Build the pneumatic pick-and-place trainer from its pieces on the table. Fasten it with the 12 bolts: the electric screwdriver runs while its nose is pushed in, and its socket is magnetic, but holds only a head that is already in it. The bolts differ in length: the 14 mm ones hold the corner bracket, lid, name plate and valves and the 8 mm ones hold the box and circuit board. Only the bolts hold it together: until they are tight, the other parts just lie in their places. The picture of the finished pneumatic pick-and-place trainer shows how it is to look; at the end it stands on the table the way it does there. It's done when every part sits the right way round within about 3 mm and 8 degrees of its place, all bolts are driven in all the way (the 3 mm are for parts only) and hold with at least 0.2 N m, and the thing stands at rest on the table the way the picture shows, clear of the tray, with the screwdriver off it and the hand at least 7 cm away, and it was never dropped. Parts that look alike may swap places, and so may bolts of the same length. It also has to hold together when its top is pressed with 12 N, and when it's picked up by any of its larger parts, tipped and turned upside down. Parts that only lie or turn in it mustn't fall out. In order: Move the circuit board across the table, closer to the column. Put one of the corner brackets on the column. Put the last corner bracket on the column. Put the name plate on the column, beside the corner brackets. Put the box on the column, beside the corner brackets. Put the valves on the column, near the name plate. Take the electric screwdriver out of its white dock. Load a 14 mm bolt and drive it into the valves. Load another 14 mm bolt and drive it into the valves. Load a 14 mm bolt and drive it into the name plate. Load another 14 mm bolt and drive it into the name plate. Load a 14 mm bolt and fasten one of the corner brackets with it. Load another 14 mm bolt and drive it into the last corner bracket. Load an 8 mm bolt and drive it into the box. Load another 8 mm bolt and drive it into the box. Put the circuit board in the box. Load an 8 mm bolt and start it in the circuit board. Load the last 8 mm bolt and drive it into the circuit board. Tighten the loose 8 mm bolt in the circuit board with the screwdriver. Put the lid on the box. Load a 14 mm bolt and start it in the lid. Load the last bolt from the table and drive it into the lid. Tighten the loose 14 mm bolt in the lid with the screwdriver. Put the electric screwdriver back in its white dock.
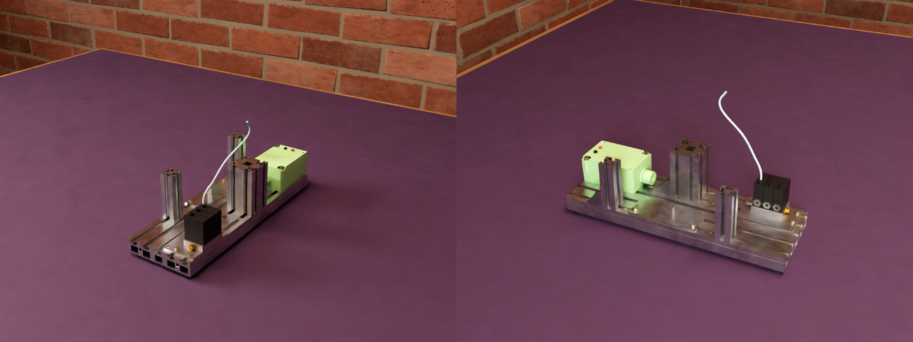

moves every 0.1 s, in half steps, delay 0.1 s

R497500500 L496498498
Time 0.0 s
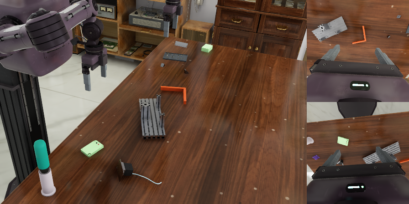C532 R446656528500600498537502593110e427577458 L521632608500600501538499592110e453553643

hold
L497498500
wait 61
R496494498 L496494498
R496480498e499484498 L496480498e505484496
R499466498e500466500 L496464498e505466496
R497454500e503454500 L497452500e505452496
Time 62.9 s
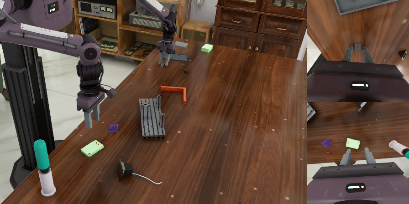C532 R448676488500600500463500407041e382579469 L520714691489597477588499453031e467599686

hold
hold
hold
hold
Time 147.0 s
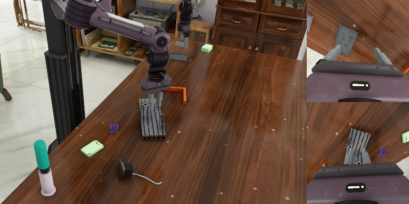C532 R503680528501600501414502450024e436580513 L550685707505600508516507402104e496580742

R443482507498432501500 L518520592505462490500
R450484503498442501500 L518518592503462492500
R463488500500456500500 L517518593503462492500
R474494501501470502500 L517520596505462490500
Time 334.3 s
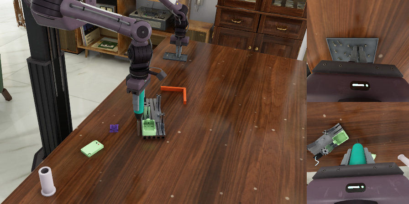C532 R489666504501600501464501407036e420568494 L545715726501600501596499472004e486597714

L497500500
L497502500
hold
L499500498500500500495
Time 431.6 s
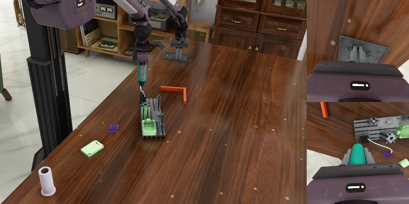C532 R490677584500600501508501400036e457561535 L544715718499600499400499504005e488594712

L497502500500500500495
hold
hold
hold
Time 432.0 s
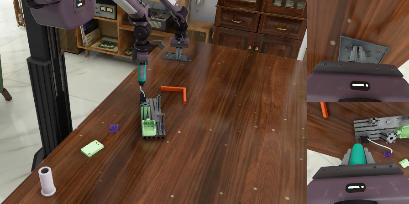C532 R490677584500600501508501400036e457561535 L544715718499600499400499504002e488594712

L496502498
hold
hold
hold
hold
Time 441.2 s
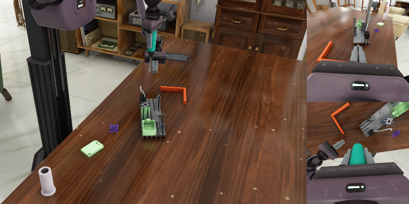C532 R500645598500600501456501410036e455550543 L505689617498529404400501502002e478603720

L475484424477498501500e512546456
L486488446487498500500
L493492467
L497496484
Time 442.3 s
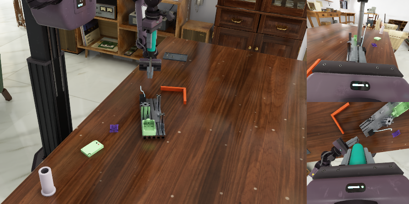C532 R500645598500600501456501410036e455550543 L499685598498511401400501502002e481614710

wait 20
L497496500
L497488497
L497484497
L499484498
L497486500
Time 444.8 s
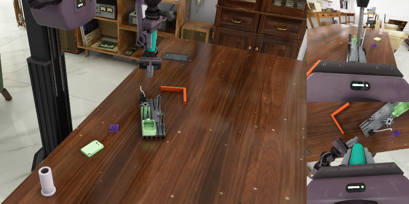C532 R500645598500600501456501410036e455550543 L499683598498511401400501502002e481613711

L497490500
L497492497
hold
hold
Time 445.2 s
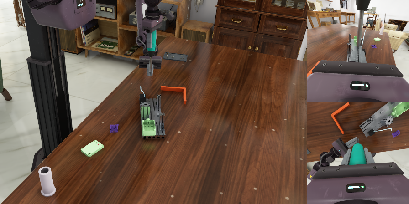C532 R500645598500600501456501410036e455550543 L499681598499511401400501502002e481611712

hold
hold
hold
hold
hold
hold
hold
L497496500
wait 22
R497502500 L499494498
hold
R496502501 L497494500
hold
L496494501
R496502498 L494494500
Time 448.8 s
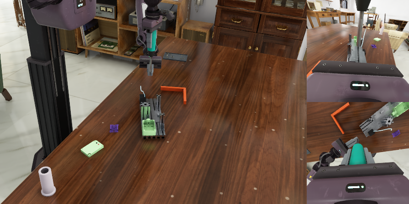C532 R500645599501600501456501410036e455550544 L499681598498511401400501502002e481611712

hold
L495496497
L496496495
L499496496
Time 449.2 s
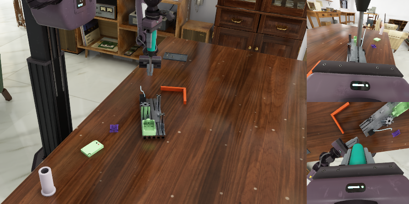C532 R499645599500600501456501410036e455550544 L499681598499511401400501502002e481611712

R497500500500500497500 L500494497
L502494499
L500494500
L498494504
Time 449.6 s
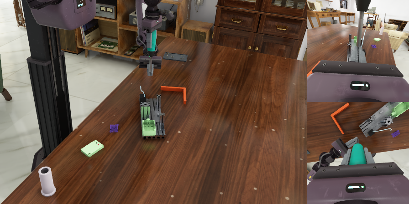C532 R500645598501600500456500410036e455550544 L499681598498511401400501502002e481611712

L495494504
L493494501
L493494498
L495496494
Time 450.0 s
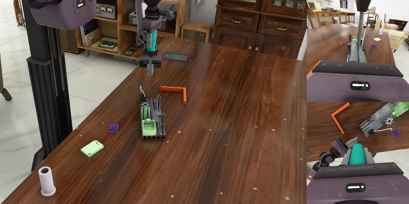C532 R499645599501600501457501410036e455550543 L499681598499512401400501502002e481611713

L496496493
L500496494
hold
R497500500502498499500 L503496500
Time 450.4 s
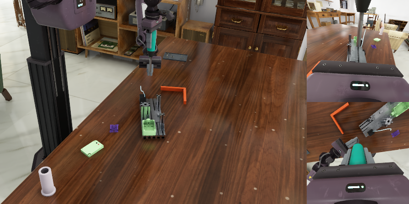C532 R500645598501600500456500410036e455550544 L499681597498511401400501502002e481611712

R496500501503484500500 L498496501
R496500501501468502500 L494496502
R496500501501460502500
R496500501502456499500
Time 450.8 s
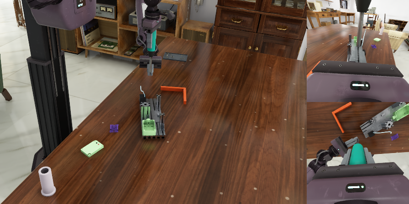C532 R500645598501600500468501405036e455549544 L499681598499511401400501502002e481611712

R497500500502456499500
R497500500500458500500
R497500500500458500500
R497500500502458499500
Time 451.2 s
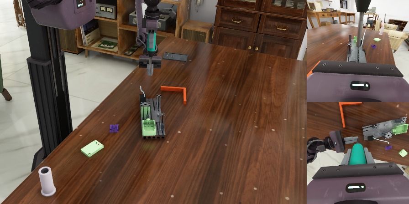C532 R500645599500600501500501400036e454547545 L499681598499511401400501502001e481611712

R497500500502458499500e496488511
R497500500502458499500
R497498500502460499500
R497500500500460500500
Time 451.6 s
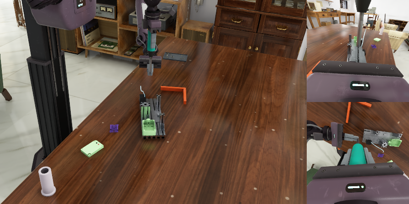C532 R500645599500600501532501405036e453544547 L499681598499511401400501501001e481611712

R497500500502458499500
R496500498502460499500
R496500498502484499500
R496500498500510500500 L497494497
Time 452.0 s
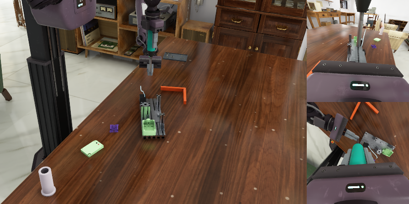C532 R500645599499600501560501420036e452541549 L499681598499511401400501502002e481611712

R496498498500514500500
R497500500502508499500
hold
hold
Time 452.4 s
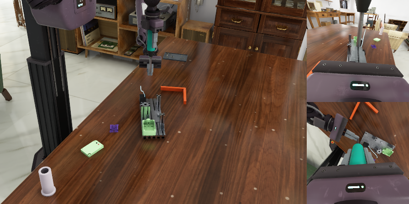C532 R500645599500600500556500417036e452542548 L499681598498511401400501502002e481611712

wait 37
L496494498
L497492497
L497492497
L497494497499500498514
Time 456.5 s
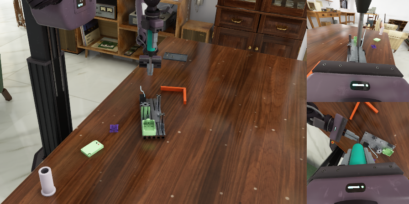C532 R500645599500600500556500417036e452542548 L499680598498511401400501502002e481611713

L499494498499500498510
hold
hold
L496496498
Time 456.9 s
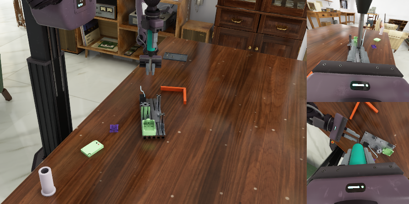C532 R500645599500600500556501417036e452542548 L499680597498511401400501502012e481611713

L495508510
R497494497 L495514522501500502497
R499494490500504500500 L502514543504500507500
R503492476497508500500 L508514564511496516500
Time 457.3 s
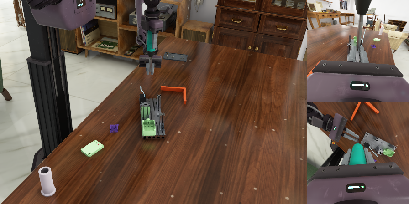C532 R500646599500600503555502417036e452542547 L499681600498511401400500502010e480611713

R510490457496516501500 L516516584523492530500
R495498504500498500500 L495496485497502497500
R487500525 L484488445485506479500
L489496472
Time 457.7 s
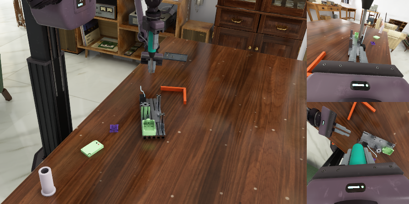C532 R500646598499600501554501416036e452542546 L500682605497513401400495502008e478607718

hold
hold
hold
hold
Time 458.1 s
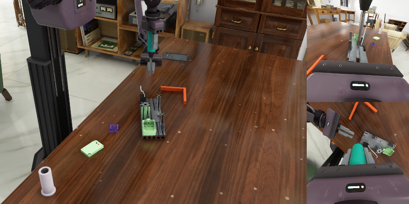C532 R500646598500600501554501416036e452542547 L500682605498513401400497501008e479609716

hold
hold
hold
hold
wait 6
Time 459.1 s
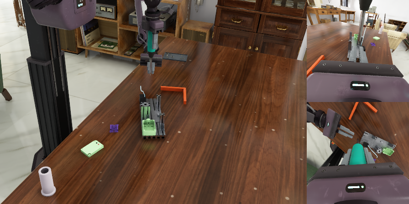C532 R500646598500600501554501416036e452542547 L500682605498513401400497502008e479609716

hold
hold
hold
hold
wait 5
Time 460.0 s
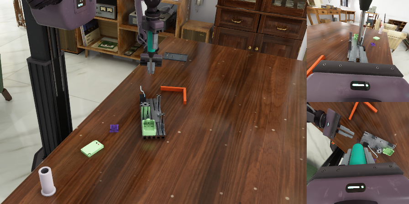C532 R500646598500600501554501416036e452542547 L500682605498513401400497502008e479609716

hold
hold
hold
hold
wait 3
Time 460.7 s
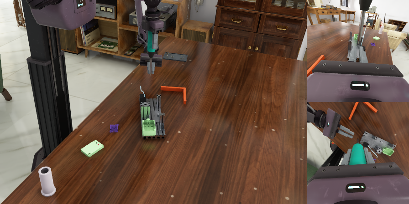C532 R500646598500600501554501416036e452542547 L500682605498513401400497502008e479609716

hold
hold
hold
hold
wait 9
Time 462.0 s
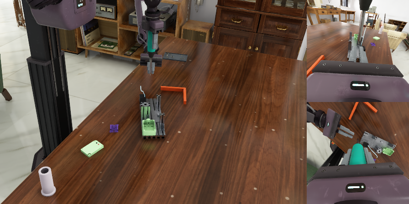C532 R500646598500600501554501416036e452542547 L500682605498513401400497502008e479609716

hold
hold
hold
hold
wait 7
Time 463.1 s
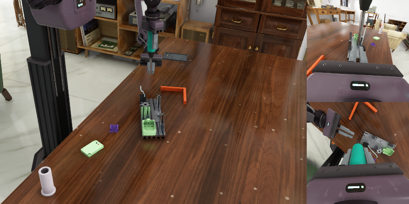C532 R500646598500600501554501416036e452542547 L500682605498513401400497502008e479609716

hold
hold
hold
hold
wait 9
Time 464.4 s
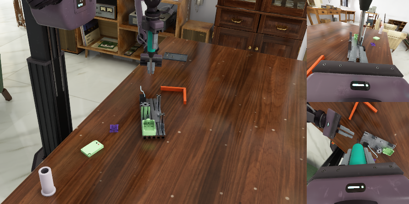C532 R500646598500600501554501416036e452542547 L500682605498513401400497502008e479609716

hold
hold
hold
hold
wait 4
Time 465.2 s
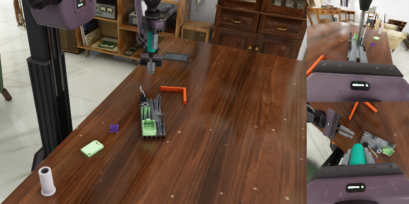C532 R500646598500600501554501416036e452542547 L500682605498513401400497502008e479609716

hold
hold
hold
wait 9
L498498504501500502500
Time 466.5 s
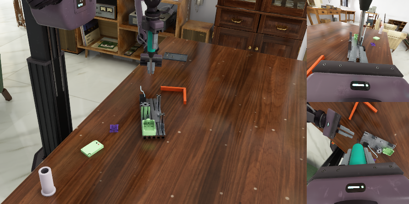C532 R500646598500600501554501416036e452542547 L500682605498513401400497502008e479609716

L499500514
R498498494502502499500 L503504534508498509500
R500502484502506499500 L511510559518494524500
R505508466500512500500 L521512577527490538500
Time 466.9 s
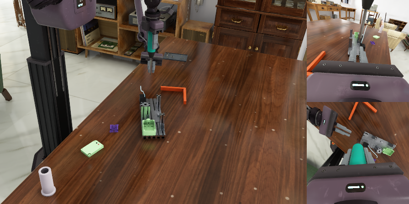C532 R500646597500600502553501415036e452542546 L501683610498517402400491500008e478607718

R511514443500520500500 L526516589533486548500
R519518423500528500500 L528518594536482551500
R524520411500532500500 L525520594537478550500
R525516410500534500500 L525520594537476550500
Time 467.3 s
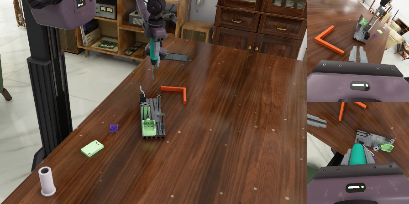C532 R504650583500600502537502407036e451545539 L507687631500541409411458481008e472596727

R522512412499534498500 L527518596538472547500
R519520421499530498500 L529518599538468544500
R515540437500524500500 L528518600538466541500
R509558455498516501500e515550487 L528518600538462538500
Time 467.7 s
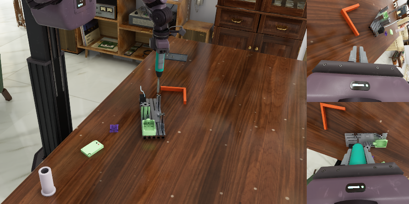C532 R509656565501600501514501401036e450549530 L514692653500565424438440449008e467589731

R505562475499508498500 L528520597537460537500
R501554492 L530520596537458534500
R497534500e513536500 L528520597539454530500
R496516501500500500500 L528518600538452526500
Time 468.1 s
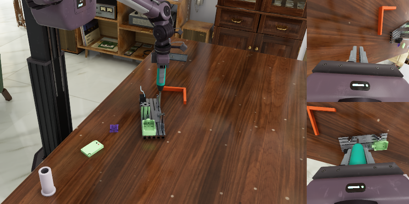C532 R511669560501600501508501400036e453559528 L521697675500584445477447419008e465587732

L528516600538452523500
R496498498 L528516597538450520500
L530514596537448516500
L530514593536448511500e528506481
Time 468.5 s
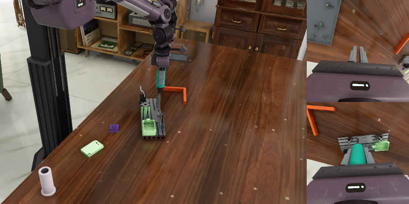C532 R511671560501600501508501400036e453562527 L527701697501596471519472406008e468587731

R497496500 L527514593535450507500
L525516579531458502500
L515524558523470502500
L509524535514482501500
